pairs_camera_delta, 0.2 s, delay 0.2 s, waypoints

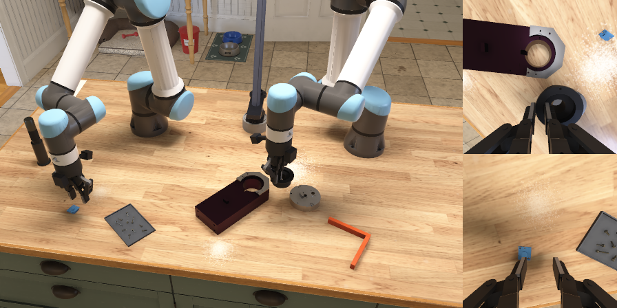R -475 127 1346, 2 77 64, 93 23 -30, 41. L 136 62 1313, 1 77 63, 66 -49 58, 14. Camera 1025, -1 -77 -64

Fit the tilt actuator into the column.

R: position x=-35 y=+4 z=+5 rotation rx=+0.0 ry=+2.8 rz=+2.9 | L: position x=-75 y=-11 z=+28 rotation rx=+0.0 ry=+2.0 rz=+2.3 grip=-14
